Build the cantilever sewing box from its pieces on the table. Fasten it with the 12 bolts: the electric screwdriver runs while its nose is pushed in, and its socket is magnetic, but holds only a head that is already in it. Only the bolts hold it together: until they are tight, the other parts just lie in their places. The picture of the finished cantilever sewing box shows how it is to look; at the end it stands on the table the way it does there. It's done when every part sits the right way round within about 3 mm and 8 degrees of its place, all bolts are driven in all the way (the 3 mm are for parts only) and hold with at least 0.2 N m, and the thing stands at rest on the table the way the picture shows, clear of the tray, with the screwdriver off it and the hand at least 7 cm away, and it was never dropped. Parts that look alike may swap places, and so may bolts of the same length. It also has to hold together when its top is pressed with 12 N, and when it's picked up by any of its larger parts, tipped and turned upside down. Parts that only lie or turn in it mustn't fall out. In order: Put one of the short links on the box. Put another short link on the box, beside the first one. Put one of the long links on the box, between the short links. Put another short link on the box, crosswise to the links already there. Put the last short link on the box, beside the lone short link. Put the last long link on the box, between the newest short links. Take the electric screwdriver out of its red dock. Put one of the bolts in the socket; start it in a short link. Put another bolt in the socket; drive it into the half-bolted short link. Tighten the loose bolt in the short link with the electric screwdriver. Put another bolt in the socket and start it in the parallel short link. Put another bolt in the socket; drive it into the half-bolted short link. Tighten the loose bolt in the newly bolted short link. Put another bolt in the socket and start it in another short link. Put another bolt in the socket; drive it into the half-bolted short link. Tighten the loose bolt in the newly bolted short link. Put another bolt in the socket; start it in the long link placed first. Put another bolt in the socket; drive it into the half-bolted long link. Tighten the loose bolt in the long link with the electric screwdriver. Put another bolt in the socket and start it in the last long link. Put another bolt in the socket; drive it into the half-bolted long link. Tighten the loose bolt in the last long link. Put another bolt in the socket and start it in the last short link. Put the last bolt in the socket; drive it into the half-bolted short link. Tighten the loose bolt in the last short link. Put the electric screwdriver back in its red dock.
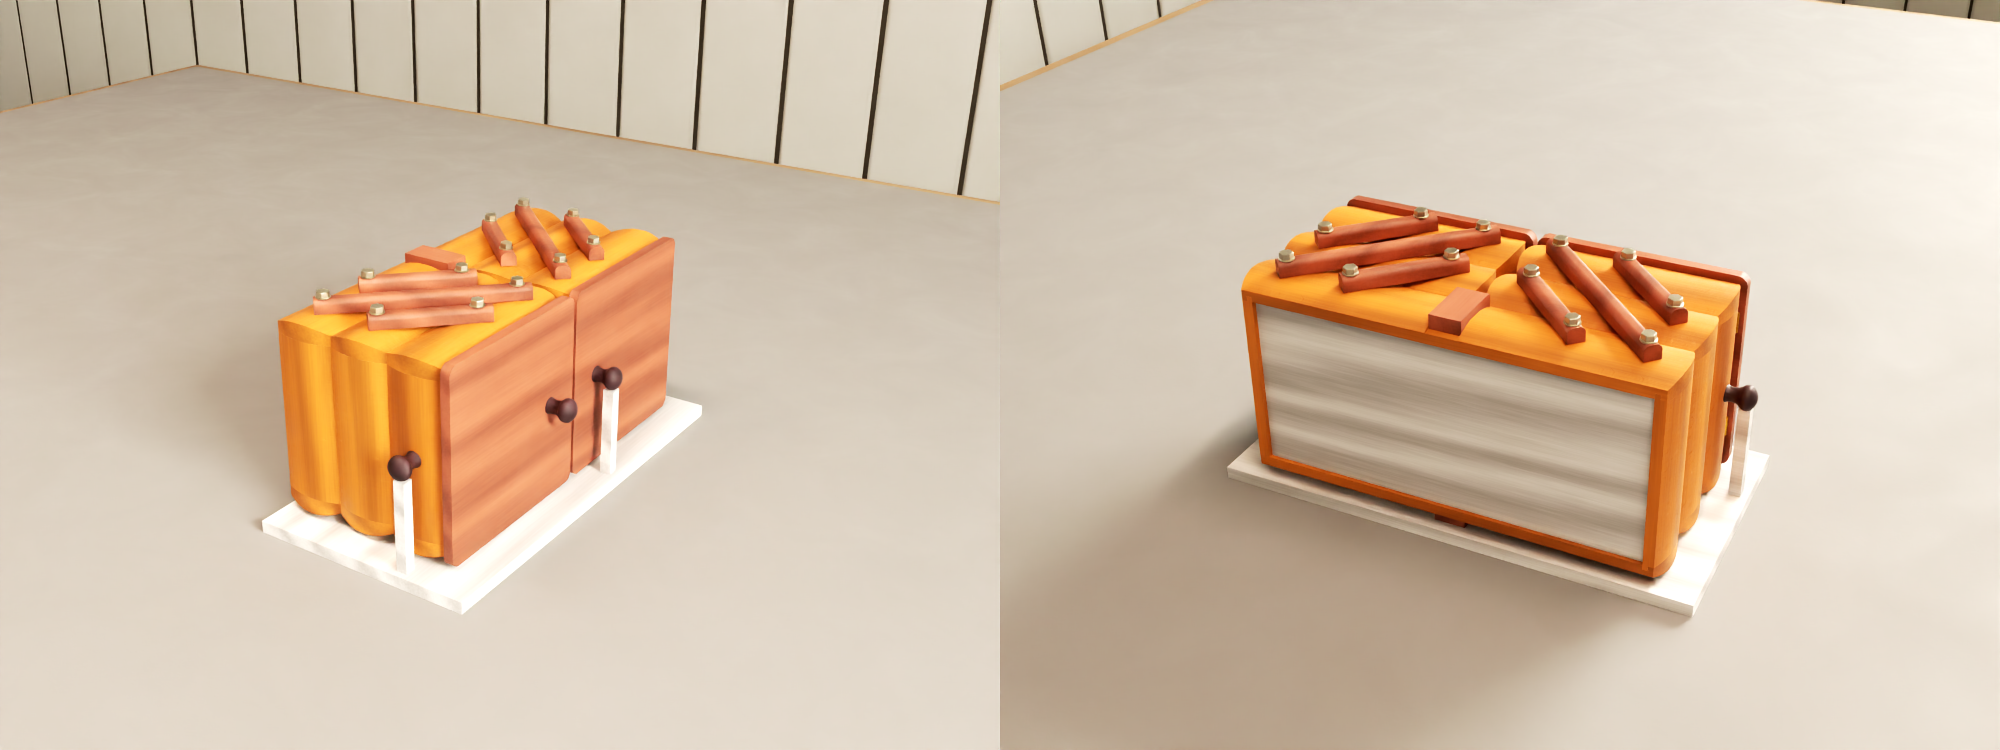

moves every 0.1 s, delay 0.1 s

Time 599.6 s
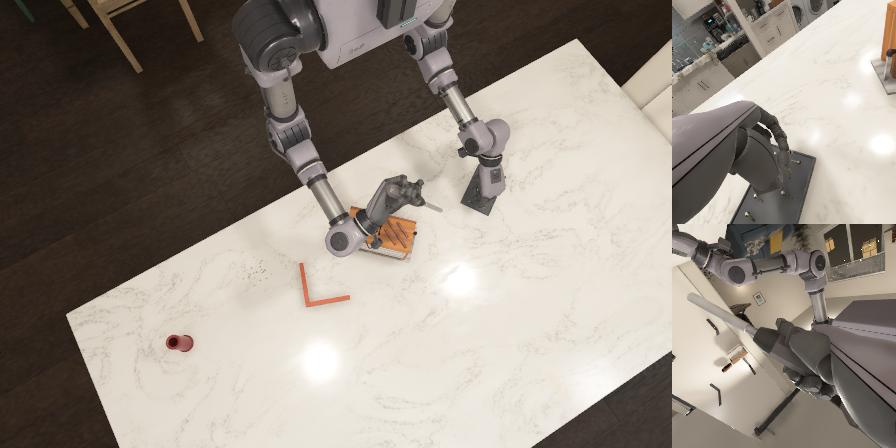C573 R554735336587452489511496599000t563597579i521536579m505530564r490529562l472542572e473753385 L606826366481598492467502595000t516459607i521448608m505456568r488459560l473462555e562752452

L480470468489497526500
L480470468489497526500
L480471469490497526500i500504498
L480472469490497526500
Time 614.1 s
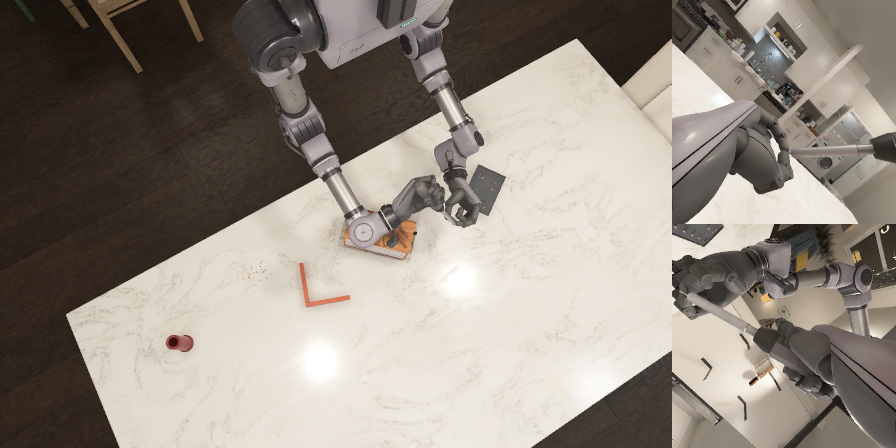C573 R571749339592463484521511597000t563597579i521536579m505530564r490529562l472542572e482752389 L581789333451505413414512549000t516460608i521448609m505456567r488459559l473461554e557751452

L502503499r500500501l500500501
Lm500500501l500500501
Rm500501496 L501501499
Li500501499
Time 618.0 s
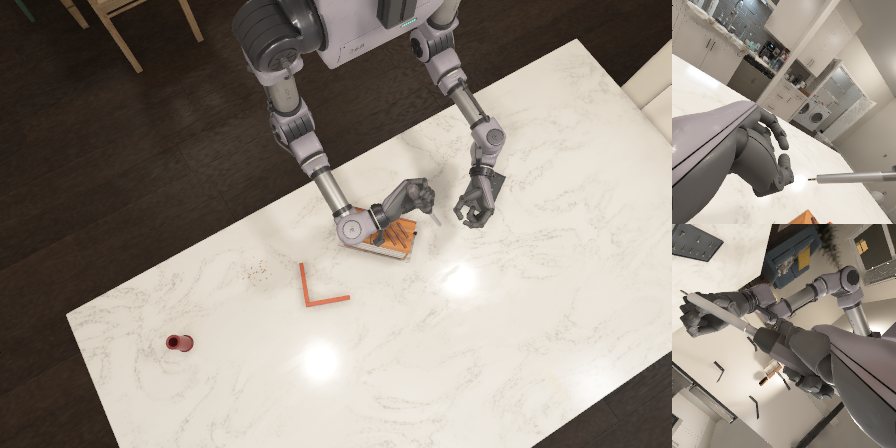C573 R564753336594474477526508596000t563597578i521535579m505530564r490529562l472541572e475753390 L585790336425526440438502578000t515464609i522444610m505456574r489460566l473462559e565752451

R458516487508511517500 L503497493517524495500i500499500
R457519487509511518500 L503497493516523495500t500501500i500499500
R459519488508510517500 L503497494514520496500
R461519489507510517500 L503497495511515497500
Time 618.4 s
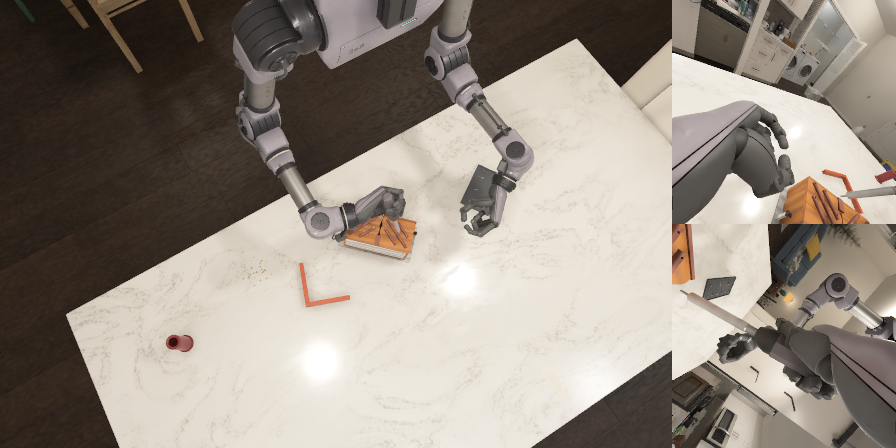C573 R544762330592504460540505592000t563597578i521535578m505530564r490529562l472541572e449749392 L586789334412543479470483594001t515465609i522442610m505456574r489460566l473462559e576752434

R466518491507509515500 L501498498507510498500
R474517495505507511500 L500500500503505498500
R484513497503504507500 L500501500
R492509499
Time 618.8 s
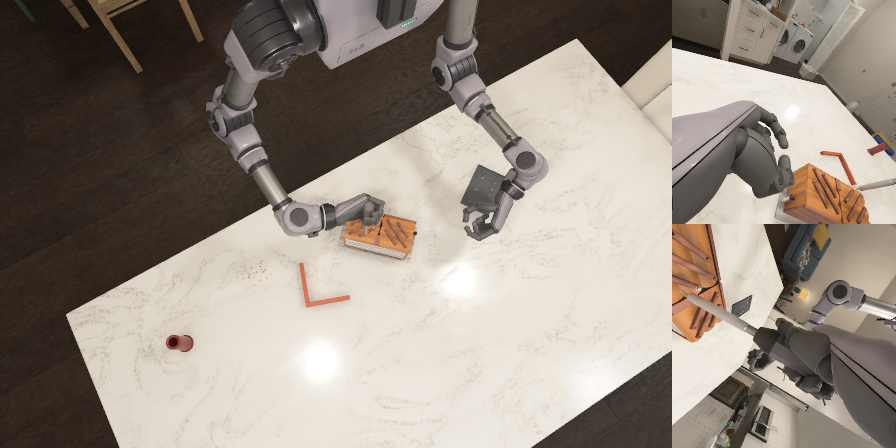C573 R533769327586521453547506588000t563597578i521535578m505530564r490529562l472541572e438745391 L586789334412546490478477595001t515465609i522442610m505456574r489460566l473462559e578752429

R497505500
R500503500500501501500
hold
R500499500
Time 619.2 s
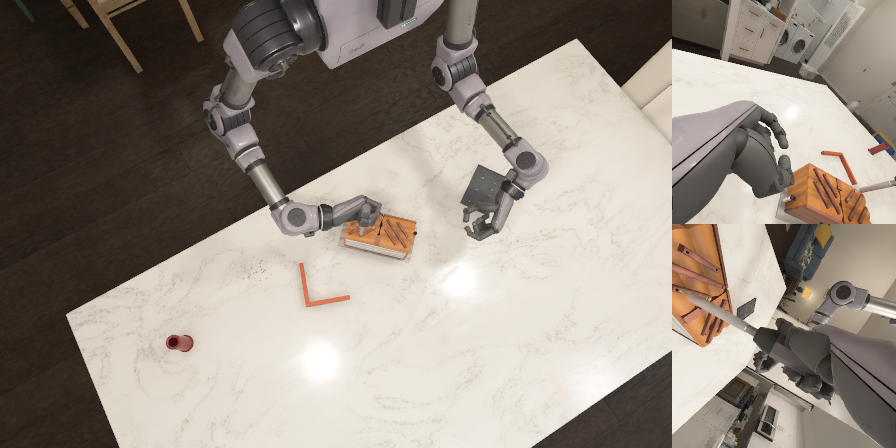C573 R532772327584523451549506587000t563597578i521535578m505530564r490529562l472541572e436744392 L587789334412546490478478595001t515465609i522442610m505456574r489460566l473462559e578752429

hold
hold
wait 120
R500500500
R500503499
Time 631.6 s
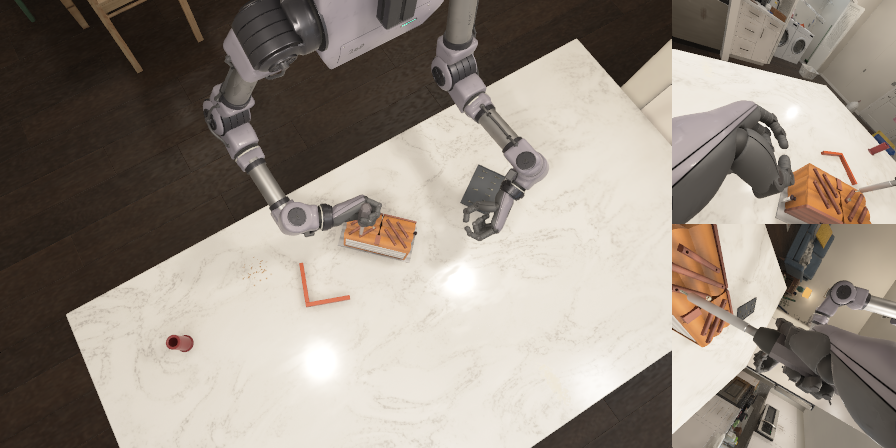C573 R532771327584523451549506587000t563597578i521535578m505530564r490529562l472541572e436744392 L587789334412546490478478595001t515465609i522442610m505456574r489460566l473462559e578752429

R499506498
hold
R499502499m500501496
R500499499501500500500
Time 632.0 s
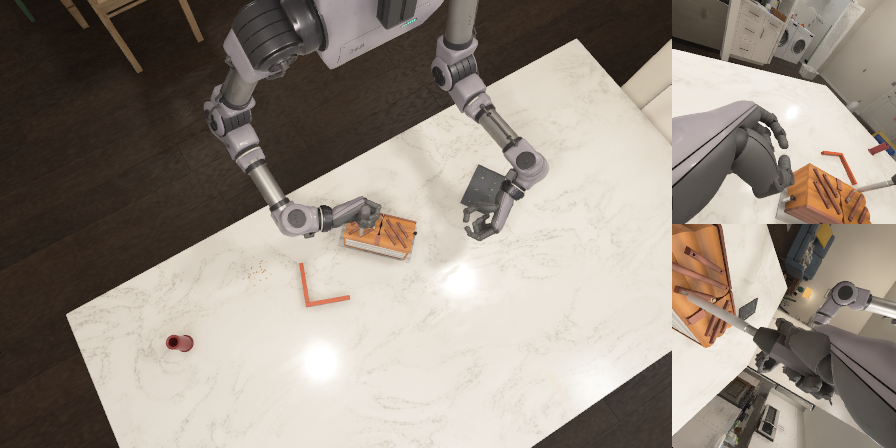C573 R532773326584523451549506587000t563597578i521535578m505530563r490529562l472541572e437744392 L587789334412546490478478595001t515465609i522442610m505456574r489460566l473462559e578752429

hold
hold
hold
hold
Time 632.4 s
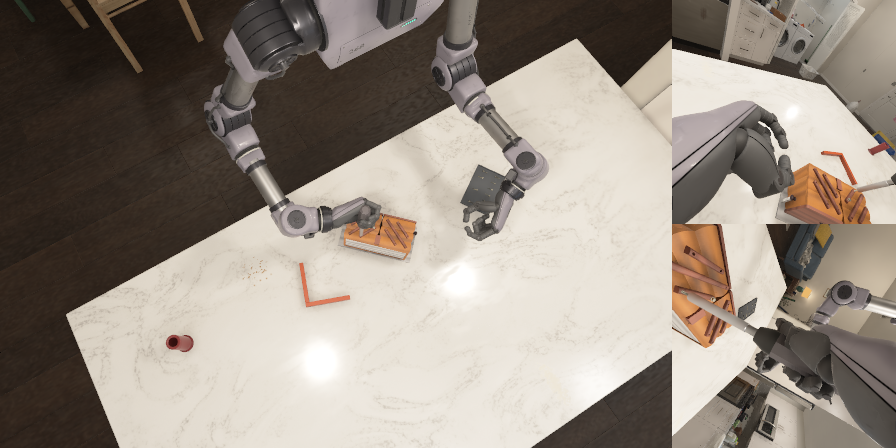C573 R532773326584523451549506587000t563597578i521535578m505530563r490529562l472541572e437745391 L587789334412546490478478595001t515465609i522442610m505456574r489460566l473462559e578752429

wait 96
R500502500
R501506500
R501506500
R500503500
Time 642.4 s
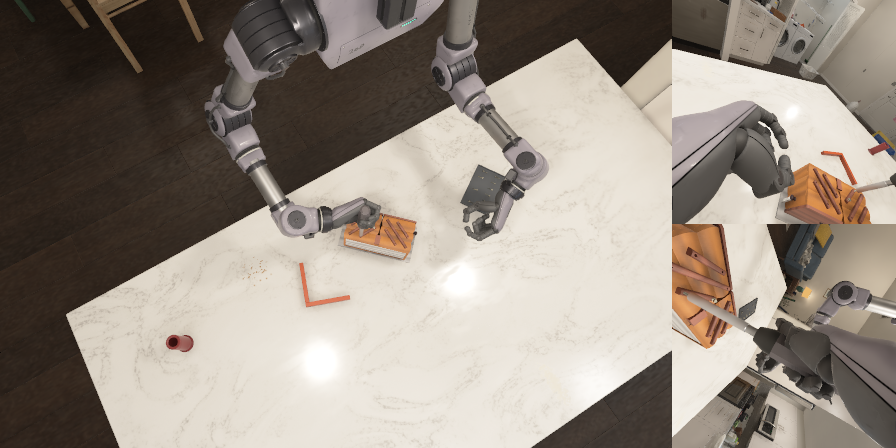C573 R532774326584523451549506587000t563597578i521535578m505530563r490529562l472541572e438745391 L586789334412546490478478595001t515465609i522442610m505456574r489460566l473462559e578752429

hold
R500501500l500500498
hold
hold
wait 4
